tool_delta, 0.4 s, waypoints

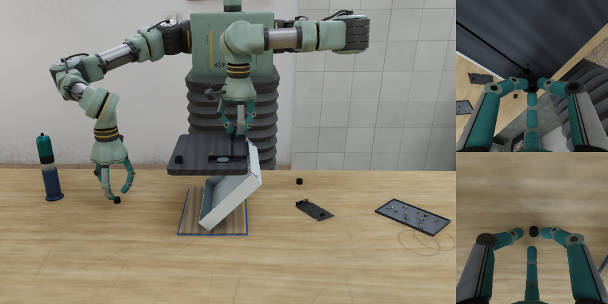R -314 478 929, 0 100 0, 85 0 -53, 34, tips 0 -25 147, 21 12 147, -22 12 147. L 23 331 987, -1 100 2, -92 -2 38, 17, tips 0 19 145, 14 -8 144, -13 -7 144. Base. Camera 515, 0 37 93, 100 1 0

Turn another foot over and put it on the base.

R500500500500500500499t500500499i500500500m501500499 L500500496500500500506t500503500i503498501m496498500
